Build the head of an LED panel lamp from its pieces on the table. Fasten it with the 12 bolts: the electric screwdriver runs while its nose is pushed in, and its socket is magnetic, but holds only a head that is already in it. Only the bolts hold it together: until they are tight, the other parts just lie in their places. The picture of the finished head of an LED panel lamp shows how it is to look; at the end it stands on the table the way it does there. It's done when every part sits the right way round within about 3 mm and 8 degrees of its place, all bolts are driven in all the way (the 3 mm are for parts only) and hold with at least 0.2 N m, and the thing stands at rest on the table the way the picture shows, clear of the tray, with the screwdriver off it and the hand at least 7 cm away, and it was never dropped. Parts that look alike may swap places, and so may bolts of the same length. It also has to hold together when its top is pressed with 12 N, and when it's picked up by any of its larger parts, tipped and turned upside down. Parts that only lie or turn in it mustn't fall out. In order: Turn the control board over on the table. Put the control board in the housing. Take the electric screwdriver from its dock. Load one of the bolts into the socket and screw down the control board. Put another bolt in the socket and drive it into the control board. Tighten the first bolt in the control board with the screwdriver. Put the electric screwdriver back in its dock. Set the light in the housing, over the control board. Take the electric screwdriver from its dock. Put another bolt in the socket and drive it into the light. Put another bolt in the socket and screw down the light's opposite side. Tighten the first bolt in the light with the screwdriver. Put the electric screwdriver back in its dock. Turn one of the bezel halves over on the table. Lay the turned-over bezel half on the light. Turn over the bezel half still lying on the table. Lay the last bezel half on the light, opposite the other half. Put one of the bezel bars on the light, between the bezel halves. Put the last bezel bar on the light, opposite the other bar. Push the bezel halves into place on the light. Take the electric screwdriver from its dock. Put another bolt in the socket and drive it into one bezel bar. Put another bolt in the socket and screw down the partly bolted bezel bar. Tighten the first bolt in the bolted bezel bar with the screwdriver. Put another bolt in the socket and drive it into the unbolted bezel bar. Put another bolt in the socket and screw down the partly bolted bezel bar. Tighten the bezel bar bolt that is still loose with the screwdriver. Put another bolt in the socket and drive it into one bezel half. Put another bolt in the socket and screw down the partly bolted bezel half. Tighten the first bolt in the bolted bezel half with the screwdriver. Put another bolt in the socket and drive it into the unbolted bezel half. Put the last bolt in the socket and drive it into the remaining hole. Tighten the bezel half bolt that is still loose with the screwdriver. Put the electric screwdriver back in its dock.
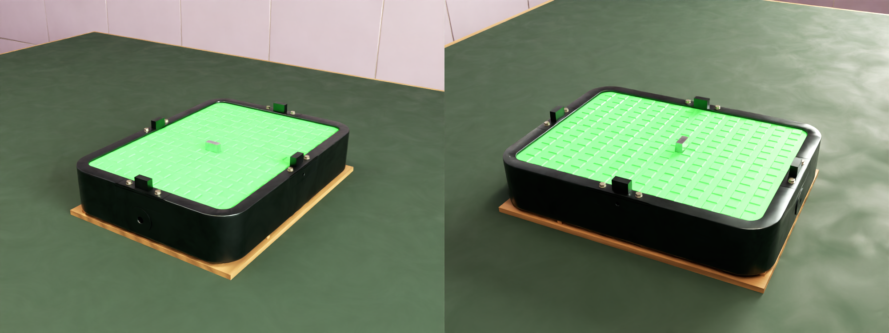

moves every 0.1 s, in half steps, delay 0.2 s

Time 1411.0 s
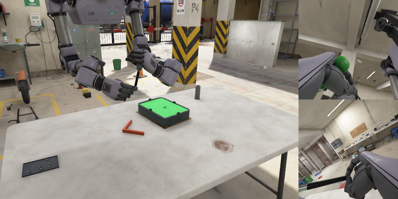C522 R482574462588534533538491408000t515541608i521550610m505545563r488542556l472540551e389563540 L470544498402491515500584555005t515481627i519465617m505456578r489460576l473463573e482555572

R500502498500502502500r500499502l500499502
R501502496m500500502 Li500501500
R501502496t502501499r500500502 Li500502498
R499502496l500500501
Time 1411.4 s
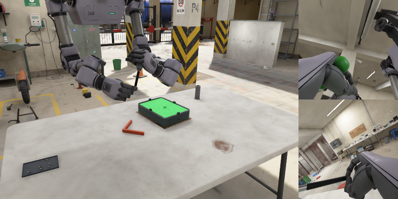C522 R482574462588535531537491407000t515541608i521550610m505544567r488541559l473539554e390563540 L470544498402490515500584555006t515481627i520464618m505456578r489460576l473463573e482555572

R499502498500502502500m500500501 Li500501499
Li500499501
R502500500500500500500
hold
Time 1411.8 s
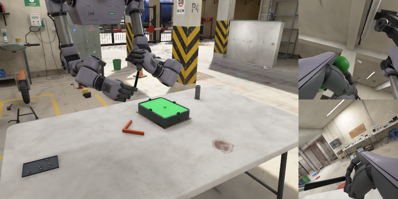C522 R482575461588536531536491407000t516540608i521550610m505544568r488541561l473539555e390563540 L470544498402490515500584555005t515481627i519465617m505456578r489460576l473463573e482555572

Li500502499
hold
Rm500500501
Rl500500501 Li500501499
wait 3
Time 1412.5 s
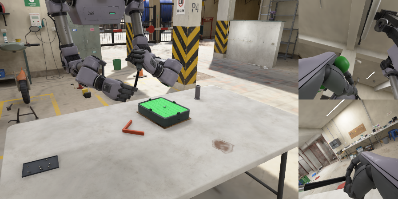C522 R482575461588536531536491407000t516540608i521550610m505544569r488541561l473539556e390563540 L470544498402490515500584555006t515481627i520464618m505456578r489460576l473463573e482555572

Li500500501
hold
Rt500502500 Li500501499
Li500503498
Rt500501500i500498499 Li500502498
Ri500499500 Li500500499
Rt500499500i500501500 Li500499500
Li500499501
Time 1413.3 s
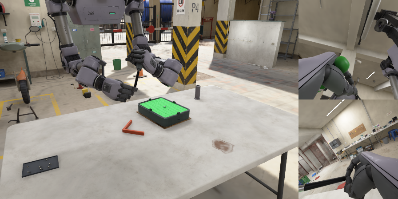C522 R482575461588536531536491407000t515540608i521550610m505544569r488541561l473539556e390563540 L470544498402490515500584555005t515481627i519466616m505456578r489460576l473463573e482555572

Rt500498500i500502500
Rt500498500 Li500501500
Rt500495500i500506500m500500502r500499502l500500501 Li500502499
Rt500495500i500506500m500500503r500499504l500499503
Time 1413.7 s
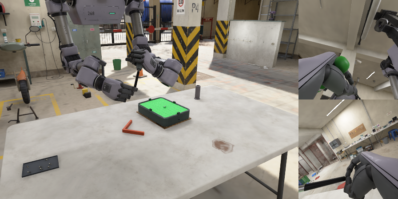C522 R482575461588536531536491407000t515539608i521551610m505544569r488541561l473539556e390563540 L470544498402490515500584555006t515481627i520464617m505456578r489460576l473463573e482555572

Rt500497500m500500504r500499504
Ri500502500
Rl500500501
R499502496r500500501
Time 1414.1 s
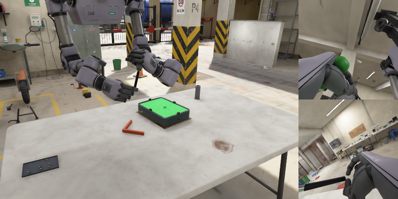C522 R482575461588536531536491407001t515534608i522557610m505544573r489540565l473538558e390563540 L470544498402490515500584555005t515481627i519465617m505456578r489460576l473463573e482555572

R498508491 L500500500
R499514487500498502500 L500504498500498500500
R499522485499496504500m500500501 L504510499504496499500
R499530485496490507500 L508522502512494501500
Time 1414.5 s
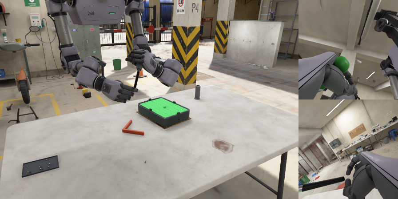C522 R482576460588536531536491407002t515534608i522558610m505544574r489540566l473538559e389563538 L470545498402490515500584555005t515481627i519465617m505456578r489460576l473463573e482555572

R500538492495484511500 L510534502518490502500
R500546498496478517500 L512546503524486502500
R503548503495476521500 L514550503528484503500
R505552505492472523500 L517558504532482504500
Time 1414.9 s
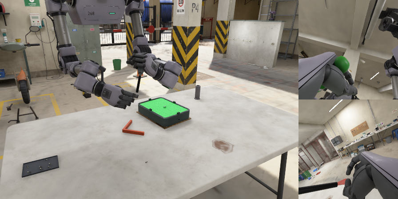C522 R482583458582543538545491411002t515534608i522558610m505544575r489540566l473538559e389562530 L472550498401487508495577563005t515481627i519465617m505456578r489460576l473463573e482557577

R502552509492472525500 L516560504532482504500i500501500
R502552509492472525500 L514556501530482503500
R504552509494470525500 L514556501533482502500
R502552509494470523500 L516556500533482502500i500501499
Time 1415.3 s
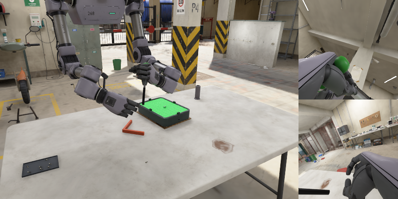C522 R482595460565557550563497422002t515534608i522558610m505544575r489540566l473538559e393561523 L475562498402484492484561578006t515481627i519465617m505456578r489460576l473463573e481560586

R500552508492472523500 L516556502530482503500
R500554508492472525500 L516558504532480504500
R502552511492472525500 L516554504533480502500
R504552509492472523500 L516552504531482501500
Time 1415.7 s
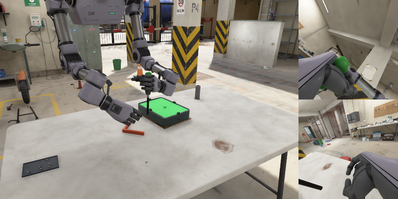C522 R481607462542569559578505438002t515534608i522558610m505544575r489540566l473538559e401557515 L479575498404484476471540587005t515481627i519465617m505456578r489460576l473463573e479562594

R506554508492472523500 L516552504530484503500
R506550508492474523500 L514550501528484503500
R504540507493478519500 L510540500524486502500
R501522504495486511500 L504522501
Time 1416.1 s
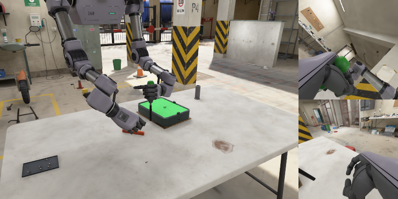C522 R481619465517577561587517454002t515534608i522558610m505544575r489540566l473538559e411550508 L482587498409489461460519589005t515481627i519465617m505456578r489460576l473463573e477563600

L500506500504498499500
hold
hold
hold
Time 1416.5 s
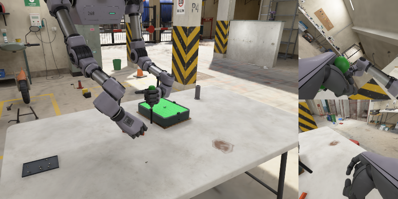C522 R481623465507579560590522461002t515534608i522558610m505544575r489540566l473538559e415548506 L483591498411492456455511589005t515481627i519465617m505456578r489460576l473463573e476563601

hold
L500498500502500499500
hold
hold
hold
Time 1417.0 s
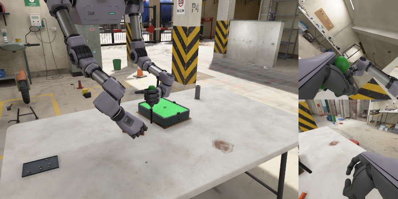C522 R481623465507579560590522461002t515534608i522558610m505544575r489540566l473538559e415548506 L483591498411492456455511589005t515481627i519465617m505456578r489460576l473463573e475563601

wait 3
B497502500
B491506500
B483511499
B475516499
L500500502 B467521499
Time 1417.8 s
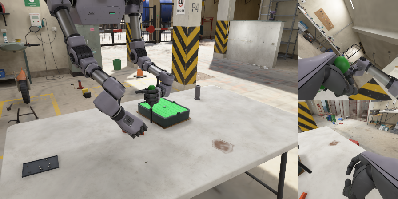C522 R481623468507579560590522461002t515534608i522558610m505544575r489540566l473538559e414548510 L483591500411492456455511589005t515481627i519465617m505456578r489460576l473463573e475563605

B461525499
B456528498
B450532498
B445535498
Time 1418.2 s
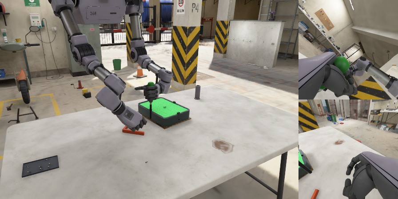C522 R479623485507579560589522461002t515534608i522558610m505544575r489540566l473538559e413548529 L482591518410492456456511589005t515481627i519465617m505456578r489460576l473463573e474563624

B443537498
B442537498
B441538498
B440538498
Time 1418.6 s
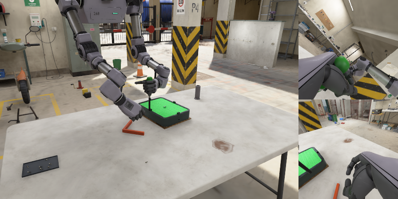C522 R477623513508579560589522460002t515534608i522558610m505544575r489540566l473538559e411548557 L479591545410492457456511589005t515481627i519465617m505456578r489460576l473463573e473563652

B444536498
B445535498
B449533498
B454529498
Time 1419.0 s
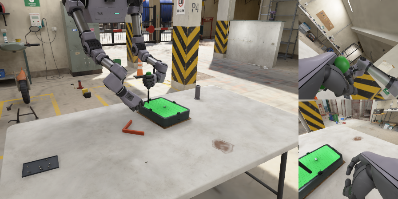C522 R474623541508579560589522460002t515534608i522558610m505544575r489540566l473538559e409548586 L477591574410492457457511589005t515481627i519465617m505456578r489460576l473463573e471563681

B461525498
B467521499
B475517499
B483511500
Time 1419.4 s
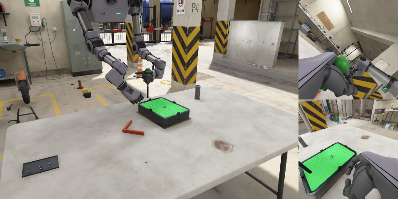C522 R473623563508579560589522459002t515534608i522558610m505544575r489540566l473538559e407548607 L476591596410492458457511590005t515481627i519465617m505456578r489460576l473463573e470563701

B491506500
hold
R500500498
hold
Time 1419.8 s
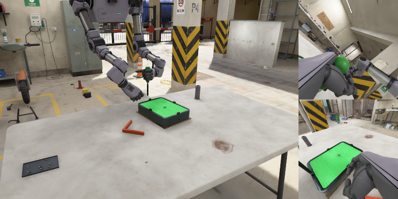C522 R472623571508579560589522459002t515534608i522558610m505544575r489540566l473538559e407548613 L475591604410492458457511590005t515481627i519465617m505456578r489460576l473463573e470563707

hold
hold
hold
hold
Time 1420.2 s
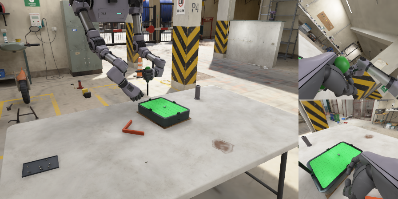C522 R472623571508579560589522459002t515534608i522558610m505544575r489540566l473538559e407548613 L476591603410492458457511590005t515481627i519465617m505456578r489460576l473463573e470563707

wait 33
Li500499500
hold
hold
Li500501500
hold
hold
hold
hold
Li500501499
hold
hold
hold
hold
Li500500501
hold
Li500501500
Li500502498
Li500503498
Li500501499
hold
hold
hold
hold
hold
hold
hold
hold
hold
hold
hold
hold
hold
hold
hold
hold
hold
hold
hold
hold
hold
hold
hold
hold
hold
Li500500501
hold
Li500501499
Li500503497
Li500502498
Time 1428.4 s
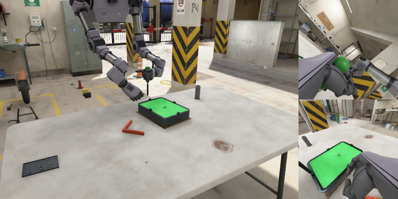C522 R472623571508579560589522459002t515534608i522558610m505544575r489540566l473538559e407548613 L476591603410492458457511590005t515481627i519465616m505456578r489460576l473463573e470563707

Li500499500
Li500498502
Li500499501
Li500501500
Li500503498
hold
Li500501499
hold
Li500499501
hold
hold
Li500502499
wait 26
Li500501499
hold
hold
hold
hold
hold
hold
hold
hold
hold
hold
hold
hold
hold
hold
hold
hold
Lt500495499
hold
hold
Lt500490498i500504499
Lt501479492i499508498
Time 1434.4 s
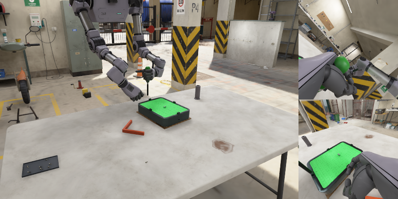C522 R472623571508579560589522459002t515534608i522558610m505544575r489540566l473538559e407548613 L476591603410492458457511590003t516478626i519465617m505456578r489460576l473463573e470563707

Lt501481492i499508497
Lt501485494i499511493
Lt502487495i499511493
Li499509494
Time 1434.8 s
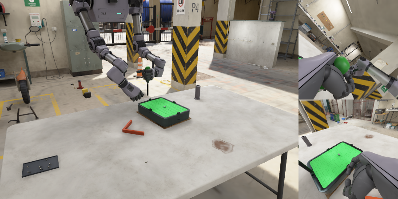C522 R472623571508579560589522459002t515534608i522558610m505544575r489540566l473538559e407548613 L476591603410492458457511590000t514473623i519466619m505456577r489460576l473463573e470563707

Li499509494
Li499512492
Lt503486496
hold
Lt503486496i499509494
hold
Li499510493
Li499513491
hold
Li499513491
Li499511493
Lt503486497
Li499512492
Lt503487497i499513491
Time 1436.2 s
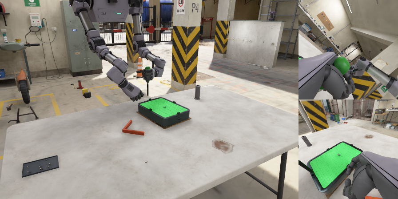C522 R472623571508579560589522459002t515534608i522558610m505544575r489540566l473538559e407548613 L476591603410492458457511590000t515474623i519466619m505456577r489460575l473463573e470563707

hold
hold
Li499512491
hold
Li499512491
Lt504486496i499515489
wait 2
Li499512491
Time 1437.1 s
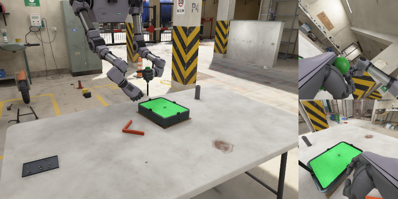C522 R472623571508579560589522459002t515534608i522558610m505544575r489540566l473538559e407548613 L476591603410492458457511590000t515475623i519467617m505456577r489460575l473463573e470563707

Lt503486497
Li499513491
Li499515488
Li499514490
hold
Li499513490
Li499515489
Lt504486497
hold
Li499515488
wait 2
Li499515488
Li499516487
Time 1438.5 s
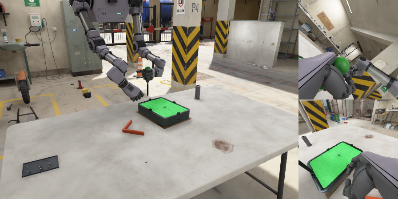C522 R472623571508579560589522459002t515534608i522558610m505544575r489540566l473538559e407548613 L476591603410492458457511590000t515476623i519469616m505456577r489460575l473463573e470563707

hold
hold
hold
hold
hold
Li499517486
hold
hold
hold
hold
hold
Lt504486497
hold
hold
hold
Li499518485
hold
hold
hold
hold
hold
hold
hold
Li499518484
hold
hold
hold
Li499518484
hold
hold
Li499518485
Lt503484497
Lt503485497i499518485
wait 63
R498500500 L500498500
R490500500498496500500 L500496500498502500500
R478500499497492497500 L500492502496502499500
R458500496495486495500 L497486503494504499500
R438500493493480494500 L497482505490508498500
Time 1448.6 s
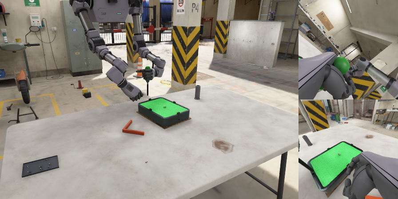C522 R470623571507580559590520461002t515534608i522558610m505544575r489540566l473538559e406549613 L476590604409491459458512590000t515477623i519470616m505456577r489460575l473463573e470563707

R421498493490472491500 L496474507486510499500
R411496493488468491500 L496468507484512498500
R402496495488466491500 L494464509484512500500
R401496494490466491500 L494466507484512500500
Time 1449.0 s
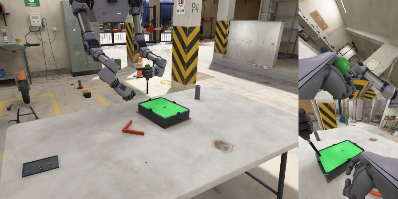C522 R454623569501584554597513478002t515534608i522558610m505544575r489540566l473538559e395553614 L475585606407488466464521591000t515477623i519470616m505456577r489460575l473463573e472563706

R403496493490466489500 L494468507484512500500
R401498492488464489500 L494466507482512500500
R401500492488466491500 L494466509482512498500
R405500493490466491500 L496466509484512498500
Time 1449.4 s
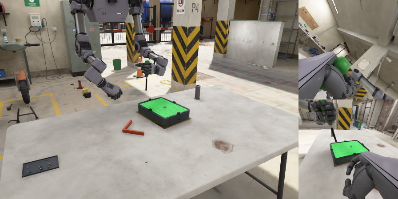C522 R433622568495589545600504502002t515534608i522558610m505544575r489540566l473538559e380556613 L473578608404484476472532590000t515477623i519470616m505456577r489460575l473463573e474563704

R405500493490466491500 L496468509484514500500
R405498493488466489500 L494468507484514500500
R404498495488466489500 L492466508482512500500
R404498495488466491500 L493464511482512500500
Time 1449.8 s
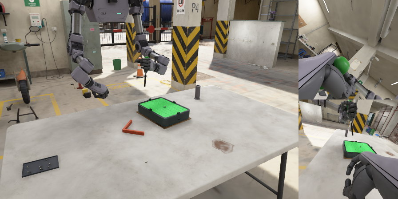C522 R412622566492594534596499527002t515534608i522558610m505544575r489540566l473538559e367555612 L472571610403481487480543588000t515477623i519470616m505456577r489460575l473463573e476562701

R402498497488466491500 L496466509484512498500
R400496496488466491500 L496466507484512498500
R401498494490466491500 L494466509482512500500
R403498493490466491500 L494466509482512500500
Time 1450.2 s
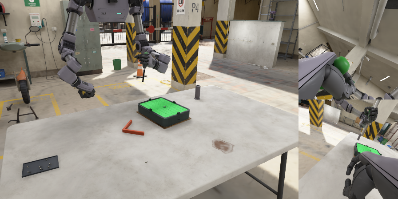C522 R391622565491597523586496550002t515534608i522558610m505544575r489540566l473538559e353553612 L471563613402481497487553583000t515477623i519470616m505456577r489460575l473463573e477561699

R405498491488468491500 L494466507484512500500
R401498494488466491500 L494466507484512500500
R398498496488466491500 L494468509482512500500
R402498497488466491500 L494468509482512498500
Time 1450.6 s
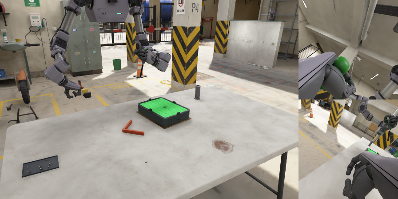C522 R370622564494599512571496571002t515534608i522558610m505544575r489540566l473538559e340548611 L469556615402480508493564577000t515477623i519470616m505456577r489460575l473463573e477561695

R408500496490468491500 L496468507484512498500
R418500497492472492500 L496472507486510499500i499518485
R437498495493480494500 L497480505488508499500
R456496495495486497500 L497486503492506500500i499517485
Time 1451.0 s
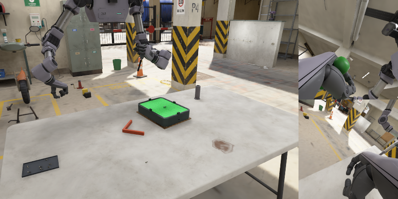C522 R351622563499600503552498585002t515534608i522558610m505544575r489540566l473538559e330542611 L468550617403482518500572569000t515477623i519470616m505456577r489460575l473463573e478560692

R478498497496492499500 L500492502
L500496500
R502500500500500500500 Li499517485
hold
